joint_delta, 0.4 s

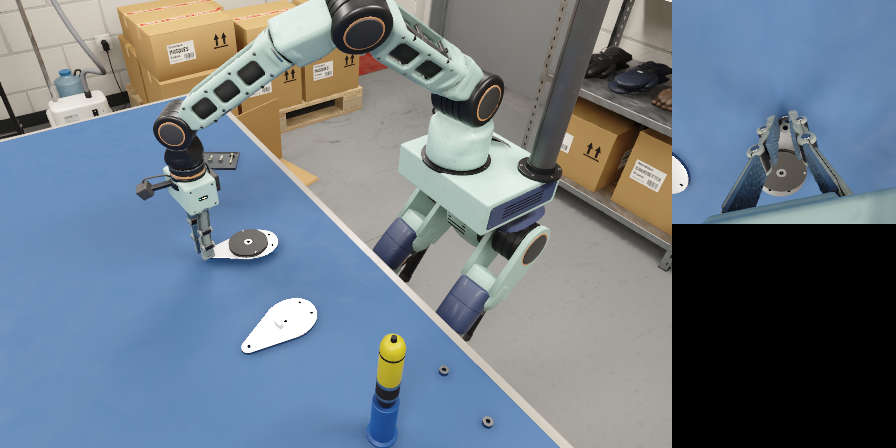R joints -8 50 -35 88 33 53 -44, 568 -142 38, 0 0 -100, 10 -99 0, 16. Torso joints 281. Camera 769 656 752, -42 -64 -64, -84 54 1

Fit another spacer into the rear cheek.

R502501502501501497499496
